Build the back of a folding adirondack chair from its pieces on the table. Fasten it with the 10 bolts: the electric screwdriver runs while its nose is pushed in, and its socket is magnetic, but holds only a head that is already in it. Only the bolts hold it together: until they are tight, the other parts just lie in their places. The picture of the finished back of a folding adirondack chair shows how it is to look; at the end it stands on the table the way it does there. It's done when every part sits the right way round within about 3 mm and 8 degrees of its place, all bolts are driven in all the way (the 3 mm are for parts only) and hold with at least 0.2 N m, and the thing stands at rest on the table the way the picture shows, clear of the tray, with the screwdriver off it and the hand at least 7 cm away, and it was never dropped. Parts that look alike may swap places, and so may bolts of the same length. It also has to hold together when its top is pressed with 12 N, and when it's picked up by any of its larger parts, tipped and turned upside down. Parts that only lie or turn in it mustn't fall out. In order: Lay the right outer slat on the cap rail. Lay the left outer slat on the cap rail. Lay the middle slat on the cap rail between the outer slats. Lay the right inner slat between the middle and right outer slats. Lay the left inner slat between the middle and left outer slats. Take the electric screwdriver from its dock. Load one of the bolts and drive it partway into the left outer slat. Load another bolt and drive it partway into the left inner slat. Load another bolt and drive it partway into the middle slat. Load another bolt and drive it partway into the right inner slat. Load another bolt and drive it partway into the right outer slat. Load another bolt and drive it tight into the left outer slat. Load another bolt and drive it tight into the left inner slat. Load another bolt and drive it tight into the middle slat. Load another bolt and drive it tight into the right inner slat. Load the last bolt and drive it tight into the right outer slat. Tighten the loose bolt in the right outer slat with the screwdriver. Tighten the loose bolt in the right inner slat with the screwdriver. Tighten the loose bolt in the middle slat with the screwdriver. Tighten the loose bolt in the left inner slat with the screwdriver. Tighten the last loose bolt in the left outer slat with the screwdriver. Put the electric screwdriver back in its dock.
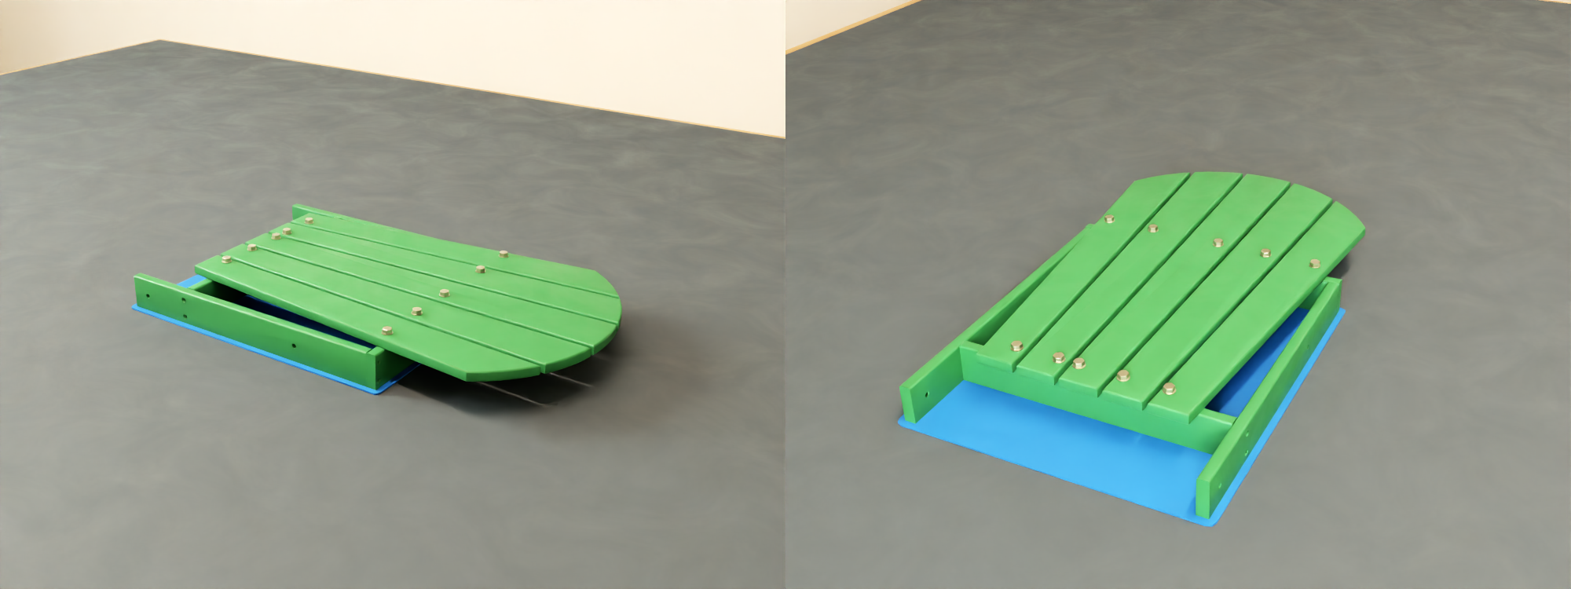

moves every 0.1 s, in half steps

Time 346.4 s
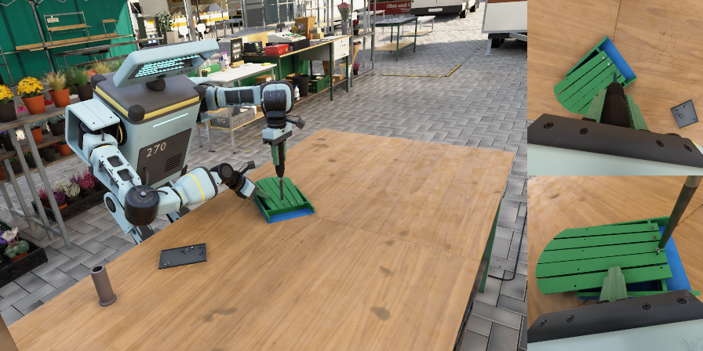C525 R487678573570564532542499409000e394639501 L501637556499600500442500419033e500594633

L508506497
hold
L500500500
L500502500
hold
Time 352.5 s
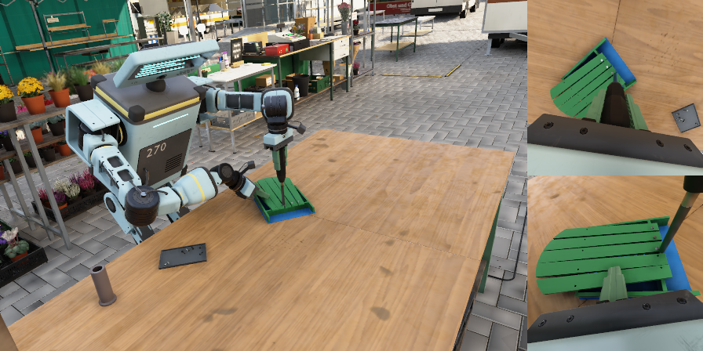C525 R487678573570564532542499409000e394639501 L502641555500600500442500419033e499602631

L504510504
L503508503
L501510501
hold
hold
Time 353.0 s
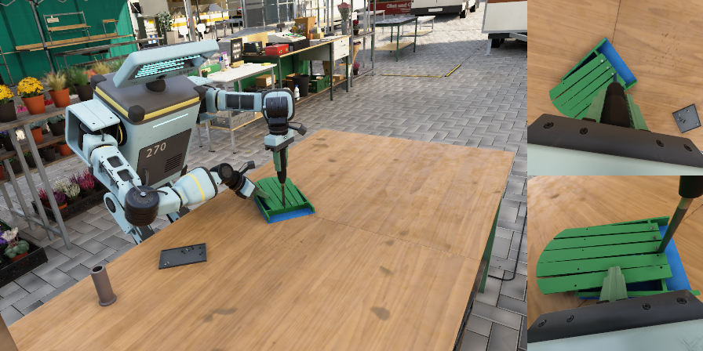C525 R487678573570564532542499409000e394639501 L502642556500600499442499419033e500602632

L501508501
L503510500
hold
hold
L503508503
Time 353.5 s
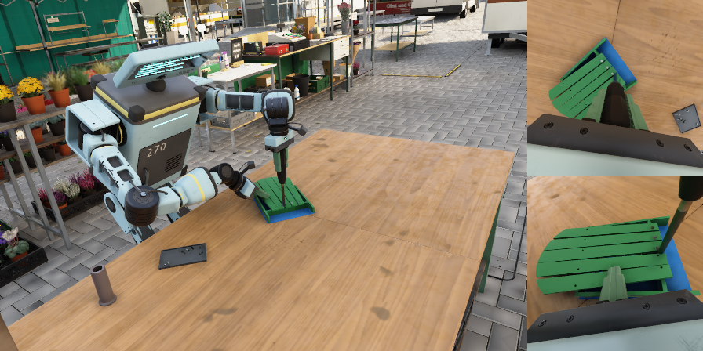C525 R487678573570564532542499409000e394639501 L502643555499600499442499419033e500603631

hold
hold
L501508501
hold
hold
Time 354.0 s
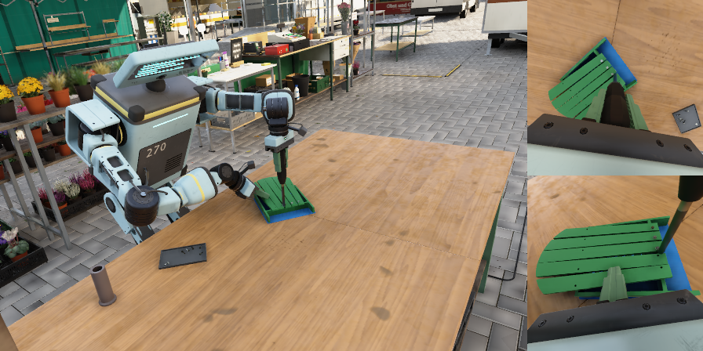C525 R487678573570564532542499409000e394639501 L502643555499600499442499419033e500603632

L503508503
hold
hold
hold
hold
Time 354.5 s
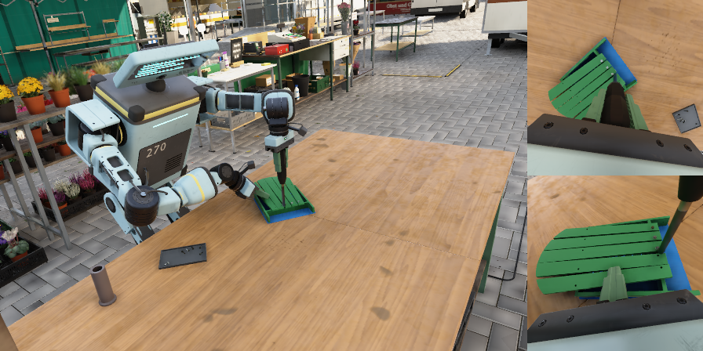C525 R487678573570564532542499409000e394639501 L502643556499600499442499419033e500603632

L501506501
L501496501
L501488501
L501488501
L503486503
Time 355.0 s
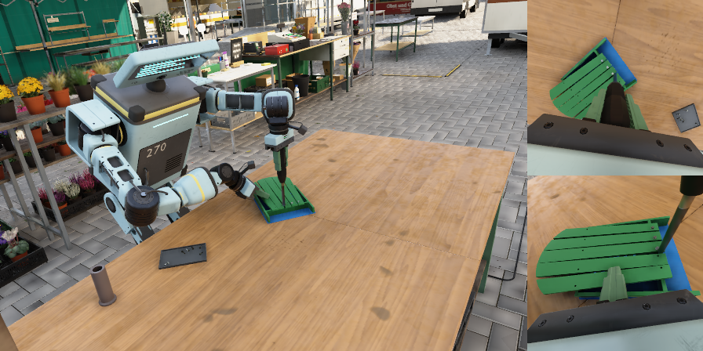C525 R487678573570564532542499409000e395639501 L502641556499600500442499419033e500602632

L502492504
L503496506
hold
L503498503
L501492501
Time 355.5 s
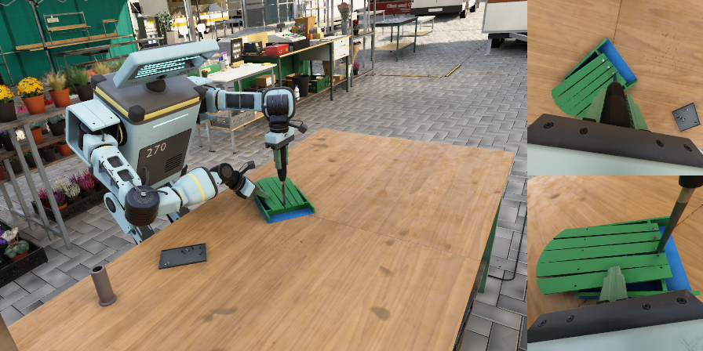C525 R487678573570564532542499409000e394639501 L503641556499600500442499419033e500601632

L501486501
L501484501
L501484501
L500486500
L500490500
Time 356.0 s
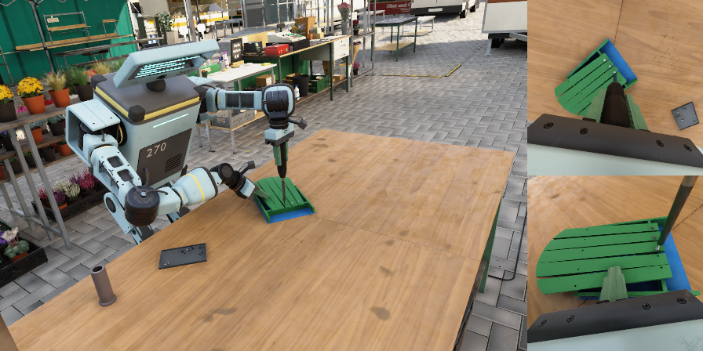C525 R487678573570564532542499409000e395639501 L503637557500600500442500419033e500600632

hold
hold
hold
hold
Le498512496
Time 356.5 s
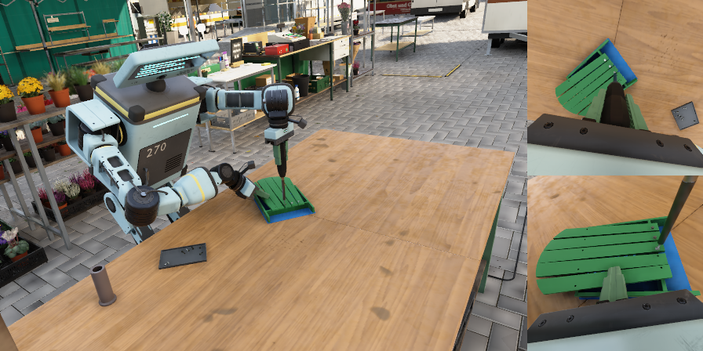C525 R487678573570564532542499409000e394639501 L503637557500600500442500419033e500599632

hold
hold
hold
hold
hold
hold
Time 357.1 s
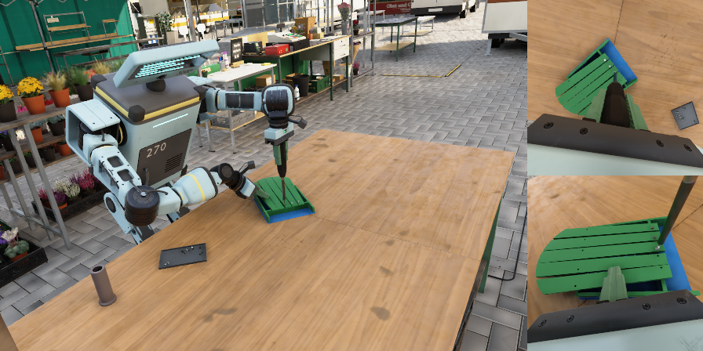C525 R487678573570564532542499409000e394639501 L503637557500600500442500419033e500601631

hold
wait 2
L497498497
L491500498
L487502496
L489504498
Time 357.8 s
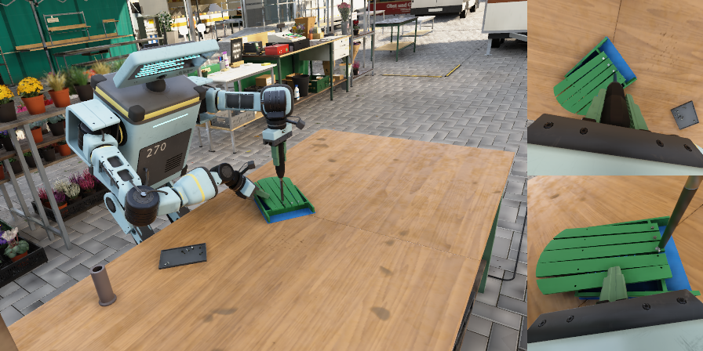C525 R487678573570564532542499409000e394639501 L501637556500600500442500419033e499601631

L491504498
hold
L500502500
L501502501
L500502500
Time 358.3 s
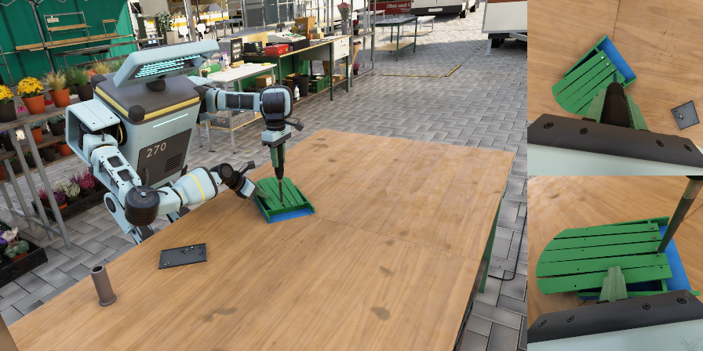C525 R487678573570564532542499409000e394639501 L500638556500600500442500419033e499602631

L500502500
L500502500
L500502500
L500502500
hold
hold
hold
hold
hold
hold
hold
L500500500
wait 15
L500500503
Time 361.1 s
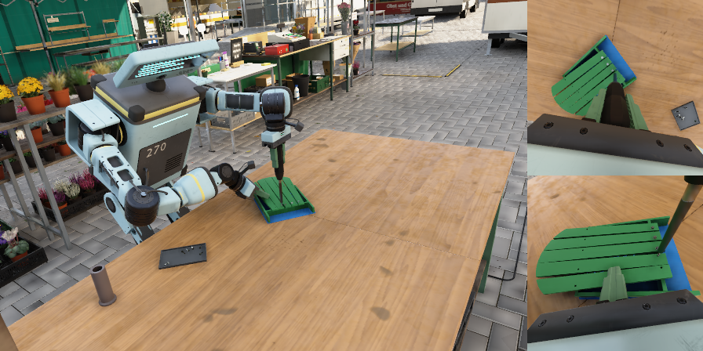C525 R487678573570564532542499409000e394639501 L500639556500600500442500419033e499602631

hold
L499500501
L497500497
hold
L500498497
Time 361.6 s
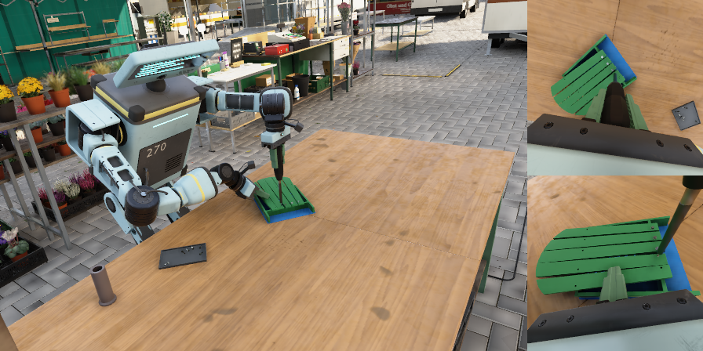C525 R487678573570564532542499409000e394639501 L500639556500600500442500419033e499603631

L503500497
hold
L504502498
L504502501
L503502503
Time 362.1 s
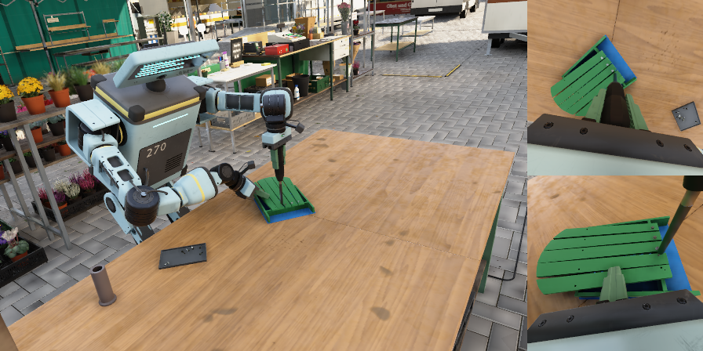C525 R487678573570564532542499409000e394639501 L500640556500600500442500419033e499603631

L500500506
L499500504
L497500503
L494502500
L496502499
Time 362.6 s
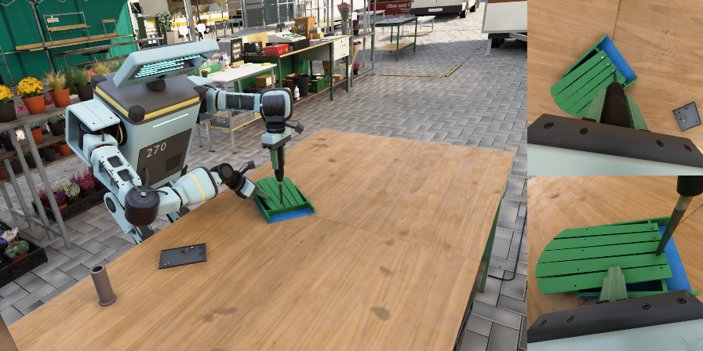C525 R487678573570564532542499409000e394639501 L500641556500600500442500419033e500603632

L497502497
L498502496
L503500497
hold
L503500500
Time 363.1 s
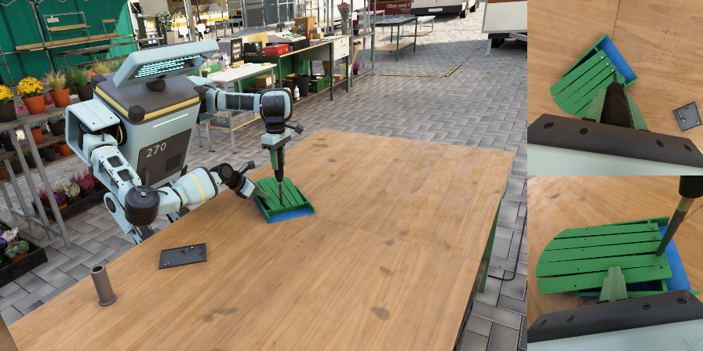C525 R487678573570564532542499409000e394639501 L500641556500600501442500419033e499603631

hold
hold
hold
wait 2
Le499512499
hold
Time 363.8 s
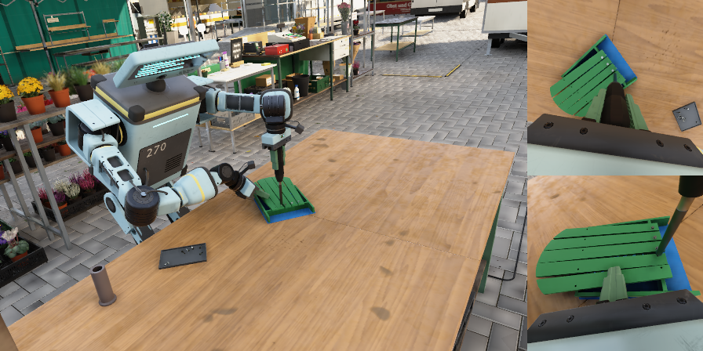C525 R487678573570564532542499409000e394639501 L500641556500600500442500419033e499604631

hold
L504500498
L507502498
L506502500
L503500503
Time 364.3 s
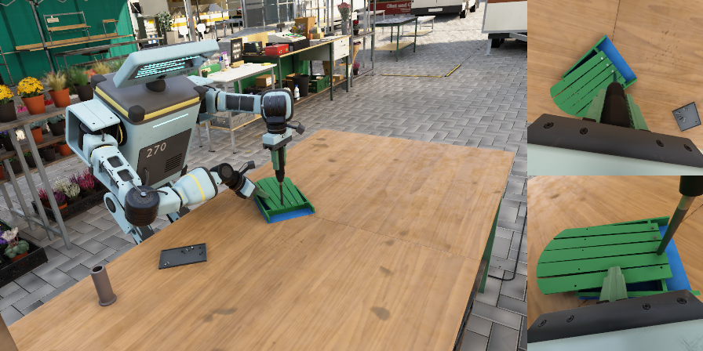C525 R487678573570564532542499409000e394639501 L501641556499600500442500419033e499605631

L502500504
hold
L499500501
L497500503
L497502500
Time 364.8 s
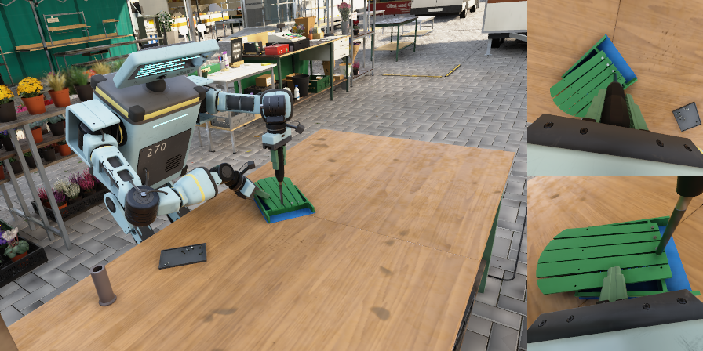C525 R487678573570564532542499409000e394639501 L500641556500600500442500419033e499605632

L497502497
L500500497
L503500497
L504500498
L504500498
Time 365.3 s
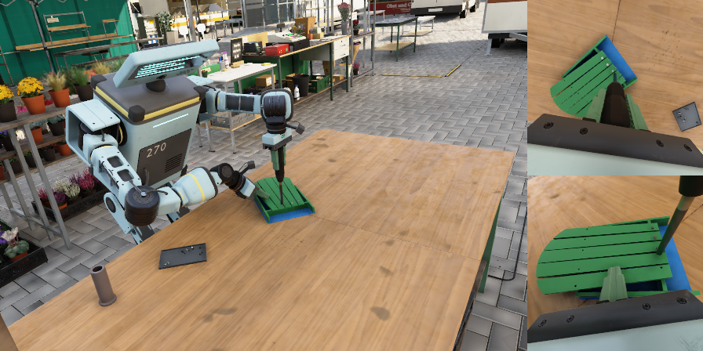C525 R487678573570564532542499409000e394639501 L500641556499600500442500419033e499605631

L504500501
L504500504
hold
hold
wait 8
L501502499
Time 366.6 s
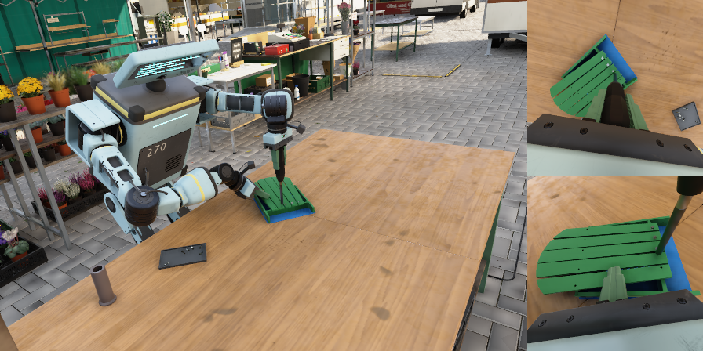C525 R487678573570564532542499409000e394639501 L501641556499600500442499419033e499605631

L499504499
L494506497
hold
L497506500
L497508500
